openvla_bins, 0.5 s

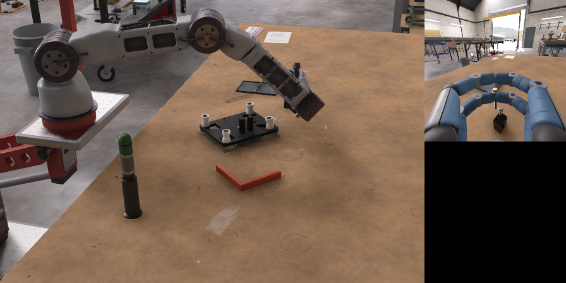R 243 -214 2158, -17 -42 89, 99 -11 13, 0, tips 18 -6 130, 18 5 129, -18 7 130, -18 -8 130. Base. Camera 928, -4 -88 -46

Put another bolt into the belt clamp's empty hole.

128 140 131 131 127 127 0 128 128 128 128 128 128 128 128 128 128 128 128 128 128 128
